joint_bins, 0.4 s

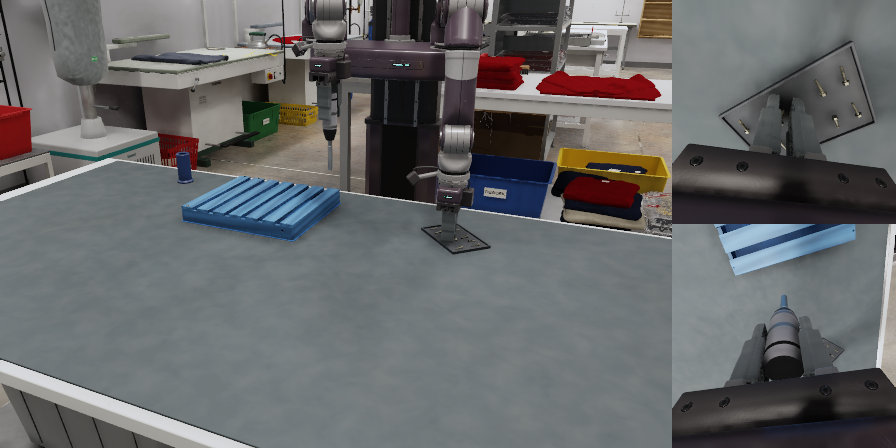R joints -25 36 22 79 0 43 -59, 473 7 280, -1 -1 -100, -100 9 1, 33. L joints 14 78 8 86 1 8 77, 437 285 16, 0 0 -100, -100 -4 0, 12. Torso joints 833. Base. Camera 1628 515 532, -85 -36 -38, -39 92 0

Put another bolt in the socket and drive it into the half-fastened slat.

128 128 128 128 128 128 128 0 128 128 128 128 129 129 127 1 128 128 128 128
